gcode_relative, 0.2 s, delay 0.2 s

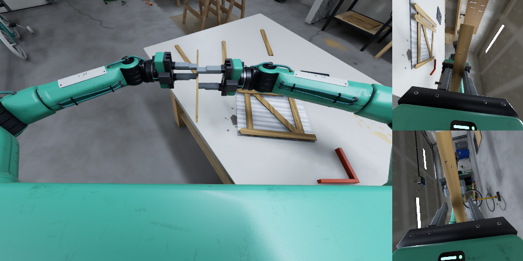R 523 -9 231, 0 100 0, 0 0 -100, 50. L 557 10 230, 0 -100 0, 0 0 100, 26. Base. Camera 123 1 567, 52 0 -86, 1 -100 0

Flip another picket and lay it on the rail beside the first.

T1 G91 G1 X-0.9 Y-25.0 Z-0.6 A-0.1 B-0.4 C0.0 S50.1
T2 G91 G1 X0.2 Y7.6 Z0.0 A0.0 B0.0 C0.0 S23.9
